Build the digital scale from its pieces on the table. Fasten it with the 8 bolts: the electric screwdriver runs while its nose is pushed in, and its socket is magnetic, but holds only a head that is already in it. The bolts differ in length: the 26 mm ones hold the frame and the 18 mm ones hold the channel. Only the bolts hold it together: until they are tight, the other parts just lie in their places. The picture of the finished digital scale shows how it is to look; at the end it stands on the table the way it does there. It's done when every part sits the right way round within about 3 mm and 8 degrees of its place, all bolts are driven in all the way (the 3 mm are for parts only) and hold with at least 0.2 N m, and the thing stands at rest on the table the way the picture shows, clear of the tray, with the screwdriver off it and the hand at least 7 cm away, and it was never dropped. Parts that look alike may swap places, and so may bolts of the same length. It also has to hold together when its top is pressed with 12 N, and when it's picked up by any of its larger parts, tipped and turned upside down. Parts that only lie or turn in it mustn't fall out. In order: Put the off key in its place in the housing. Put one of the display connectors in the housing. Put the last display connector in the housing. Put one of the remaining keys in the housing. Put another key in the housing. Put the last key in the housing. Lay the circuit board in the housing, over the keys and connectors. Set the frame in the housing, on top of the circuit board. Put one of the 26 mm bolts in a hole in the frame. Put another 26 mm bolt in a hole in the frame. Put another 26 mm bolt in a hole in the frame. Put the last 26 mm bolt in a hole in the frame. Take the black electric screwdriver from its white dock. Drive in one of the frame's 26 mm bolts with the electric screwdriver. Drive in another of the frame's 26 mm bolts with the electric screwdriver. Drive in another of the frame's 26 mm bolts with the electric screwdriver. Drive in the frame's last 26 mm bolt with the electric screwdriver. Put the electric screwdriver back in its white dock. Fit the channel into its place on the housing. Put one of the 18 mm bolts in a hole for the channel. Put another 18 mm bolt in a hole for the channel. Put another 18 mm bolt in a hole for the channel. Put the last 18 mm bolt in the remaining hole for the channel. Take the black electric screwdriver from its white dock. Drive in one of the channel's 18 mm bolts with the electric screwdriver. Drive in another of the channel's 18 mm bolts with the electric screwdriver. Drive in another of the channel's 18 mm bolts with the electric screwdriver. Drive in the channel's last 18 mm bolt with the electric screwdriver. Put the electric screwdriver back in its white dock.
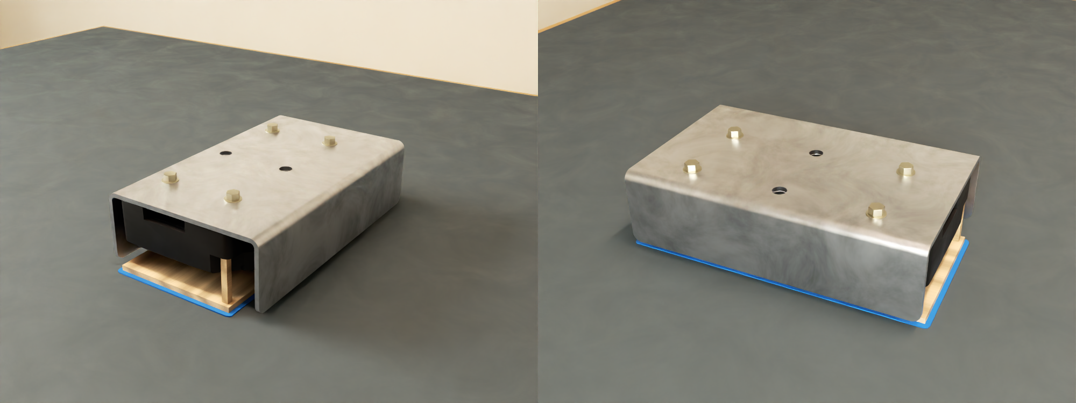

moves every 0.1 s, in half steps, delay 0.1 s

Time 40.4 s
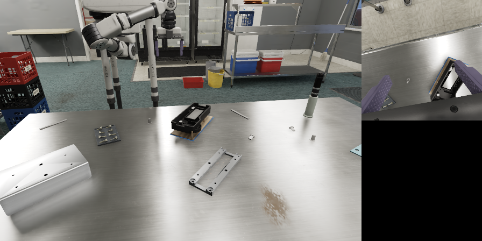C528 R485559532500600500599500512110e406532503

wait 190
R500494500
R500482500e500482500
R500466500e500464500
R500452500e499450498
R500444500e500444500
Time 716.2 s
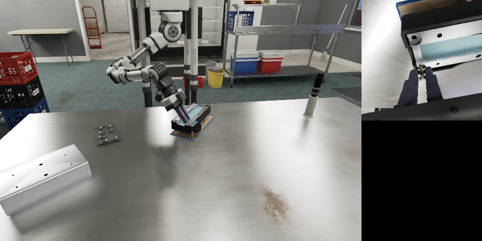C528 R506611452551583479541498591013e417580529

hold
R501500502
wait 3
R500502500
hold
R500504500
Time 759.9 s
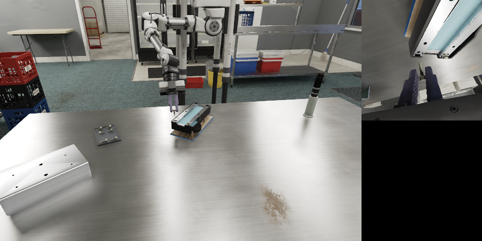C528 R493605460508574434600497509013e457528576

R500518500
R497510499
hold
R500502500
hold
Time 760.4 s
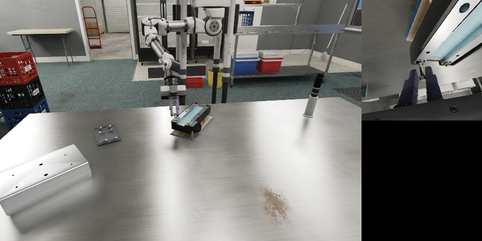C528 R493609460507574433600499510013e457530576

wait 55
R502500499499500498500
R501502497500500496500
R499504498
R500506500
hold
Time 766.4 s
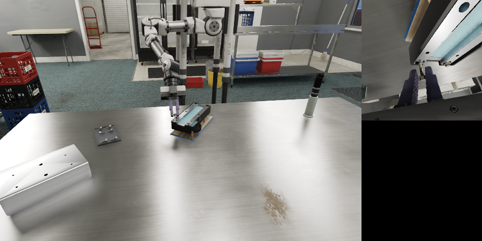C528 R493609460509574433599497510013e457531576

R500504500
hold
hold
R500502500
hold
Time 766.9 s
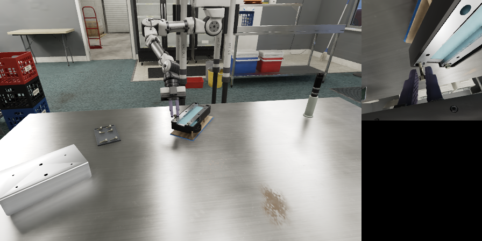C528 R493610460509574433599497510013e457531576

R500504500
R503502501
hold
R499500503
R496500502
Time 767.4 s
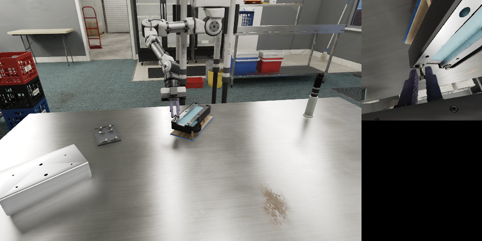C528 R493611460509574433599497510013e457532576

hold
R497500499
hold
R499500498
R501500497
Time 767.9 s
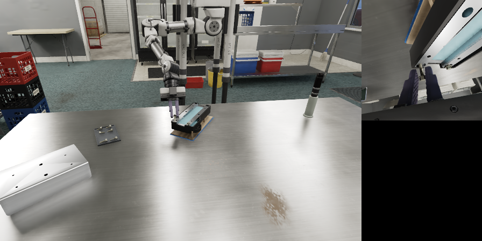C528 R493611460509574433599497510013e457532576

hold
R502500499
R503500501
hold
hold
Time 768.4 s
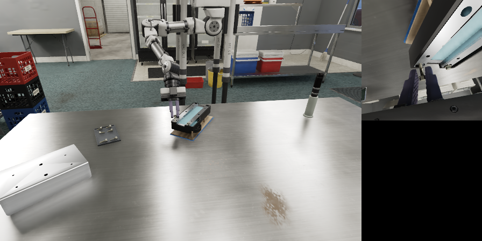C528 R493611460509574433599497510013e457532576

hold
R497500499
R497502499
R500504500
R500506500
R500506500
R500506500
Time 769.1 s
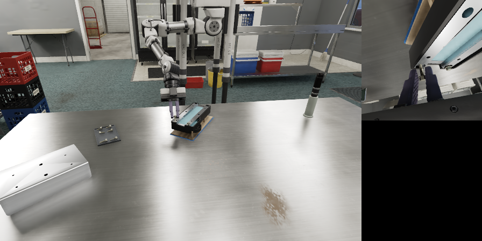C528 R493611460509574433599497510013e457533576

hold
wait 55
R500500500500500500515
R500500500500500500508
hold
hold
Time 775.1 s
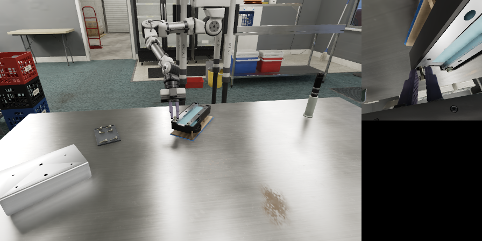C528 R493612460509574433599497510026e457533576

hold
hold
hold
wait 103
R496484505500498504500
R490460507500494509500e499448503
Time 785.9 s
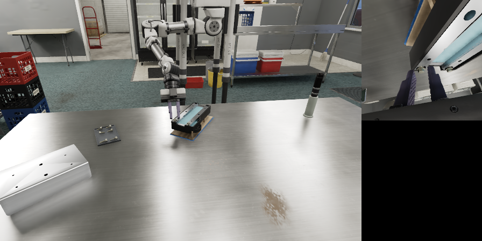C528 R493611460508574433599498510021e457532576

R477438503503486523500
R461426495506476542505
R447430489509470556500
R438436485511466564500e527406470
R429450481514464565500e518450479
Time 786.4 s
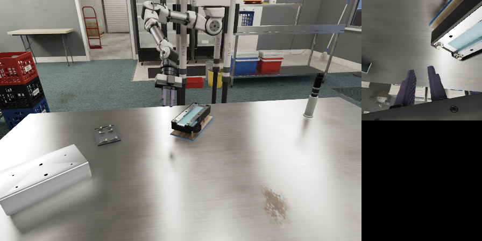C528 R482594459492578438589534532027e461506571

R422466480517462563497e512476480
R415480479521462561500e509492478
R410490479523464562500e506506477
R408500480525464561500e508508471
R408506480527464560500e507514469
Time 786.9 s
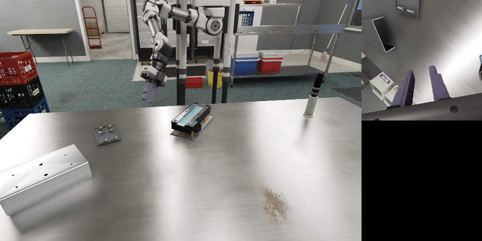C528 R460589453468578446544563564024e463504565

R414514482531464560500e510518463
R422528484533464559500
R432544486537466558500e510538454
R441558486538468557500
R452576489540468556500e514564448
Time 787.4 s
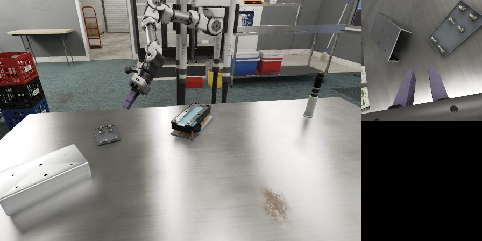C528 R440598449445571455489547588024e466512554

R457584491542468555500e513586455
R463590494542472550500e510606468
R467588492539476545500e515612472
R474576493530484532500
R481556494515492517500
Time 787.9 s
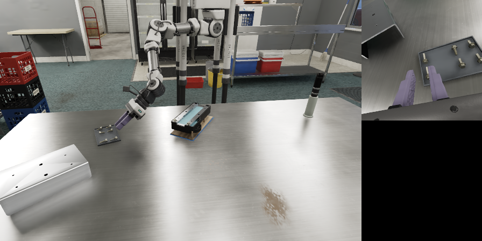C528 R431620447428559463457504590024e470536545

R489528497506496508500
R497516499
R500504500500500500500
hold
hold
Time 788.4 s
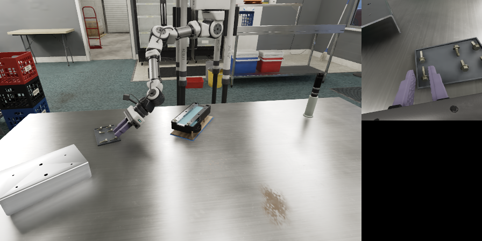C528 R429623446427558463455500589024e472539543

hold
hold
hold
hold
hold
R500506500
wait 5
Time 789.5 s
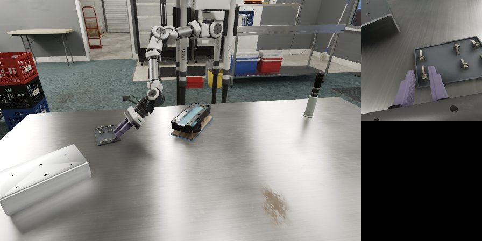C528 R429624446427558463455500589024e472539543

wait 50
R500502500
R496508497
R494516497e499524503
R494516497
R495514498e499526507
R495506498498500501500
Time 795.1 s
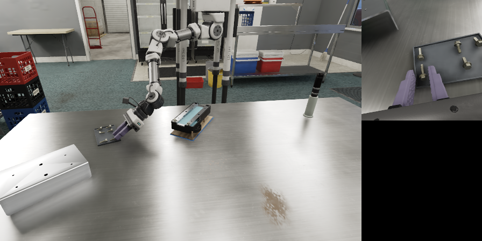C528 R428627446427558463455500589024e472544543

R495508503498500501485
R498506501
hold
hold
hold
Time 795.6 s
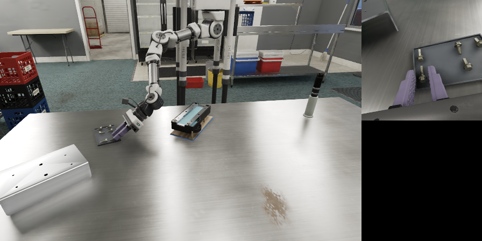C528 R427628446427557463455500589014e472545544

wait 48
R502500499
R505482502501500497500
R512456505502500495500
R525434514503502485500
R543428523504504478500
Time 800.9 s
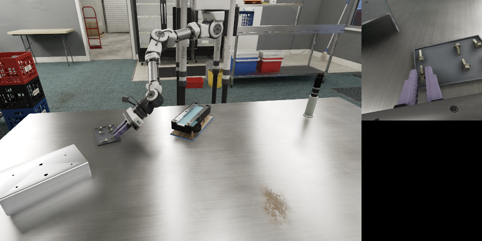C528 R429622447428559463455501589013e469539547

R559424528505504470500
R568424532508504467500
R576432537507506462500e485434537
R585446542509506461500
R593460544511508460500
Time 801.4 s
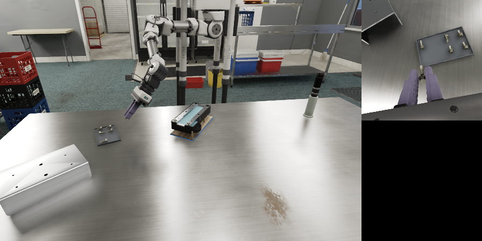C528 R446604455446579469460509591013e464522557

R598470546511508460500
R602478549509508461500e490484528
R603484550509506461500
R601490551512506462500
R599498552513508464500e492506520
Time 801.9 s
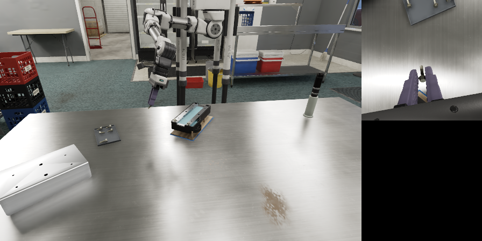C528 R471597467474594479469513594013e461519564

R601502551513508464500
R602504553513508464500e491516518
R602506553513508464500
R601510551513508464500e491526514
R604512552513508464500
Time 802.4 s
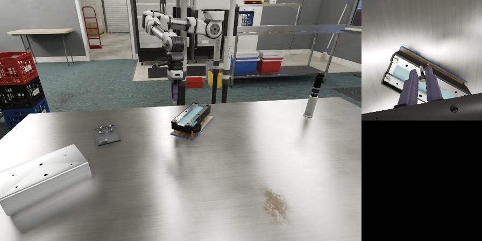C528 R497597481503599490479510597013e459523568

R605512551514508466500
R604520552516508465500e497544506
R599526552516508467500
R586530548514506470500
R571530537510504477500
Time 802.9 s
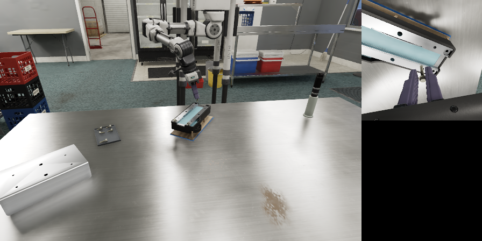C528 R523602494532595501489503599013e458535570

R544532524507502483500e501534502
R523528513504502491500
R507520505
R503514501
R500508500
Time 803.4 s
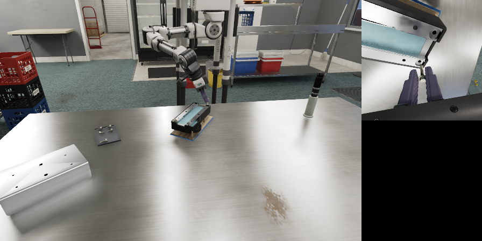C528 R532609499542591505491499600013e458541571

R499504498
hold
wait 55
R499500498
R498502496499500498500
R498504496
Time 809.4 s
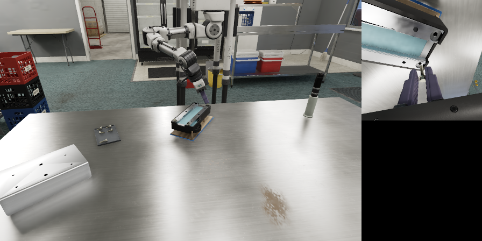C528 R531609498541591505491499600013e459541570

R497506499
R500506500
R500506500
R500504500
R498504501
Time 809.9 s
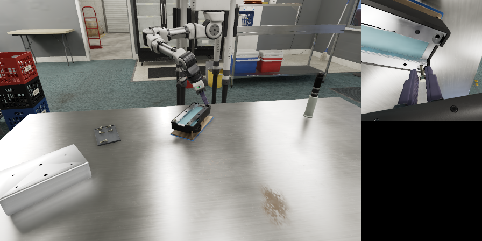C528 R531611498542591504491500600013e459542571

hold
R500502500
R500502500
R501502502
hold
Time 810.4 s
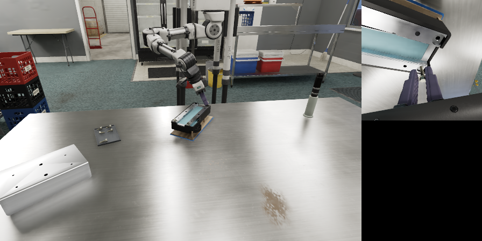C528 R531612498542591504491500600013e459542571

R500500500
R499500498
hold
hold
hold
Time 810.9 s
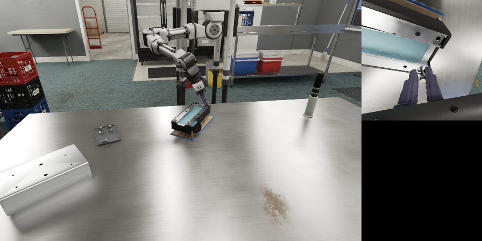C528 R531612498542591504491500600013e459543571

R502500499
hold
hold
R501500502
hold
R499500503
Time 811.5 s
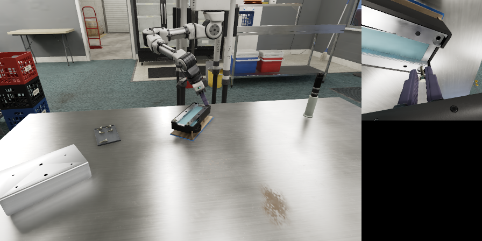C528 R531612498542591504491500600013e459543571

hold
R500500500
R502502499
R502504499
R500506500
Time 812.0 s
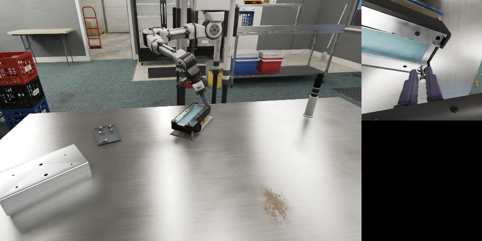C528 R531612498542591504491500600013e459543571

R500506500
R500506500
hold
R500504500
R500504500
